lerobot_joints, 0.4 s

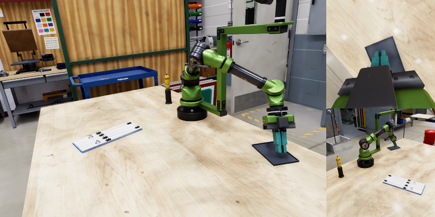R joints -62 58 58 93 -103 68 71, -35 539 34, 20 37 -91, 88 -48 0, 6. Camera 621 1013 473, -38 -86 -33, -90 43 -8
{"j1.pos": -61.6, "j2.pos": 58.1, "j3.pos": 57.8, "j4.pos": 93.4, "j5.pos": -102.5, "j6.pos": 67.6, "j7.pos": 71.2, "grip.pos": 7}

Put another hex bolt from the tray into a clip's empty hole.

{"j1.pos": -62.3, "j2.pos": 65.9, "j3.pos": 67.5, "j4.pos": 91.8, "j5.pos": -117.3, "j6.pos": 97.0, "j7.pos": 92.3, "grip.pos": 6}
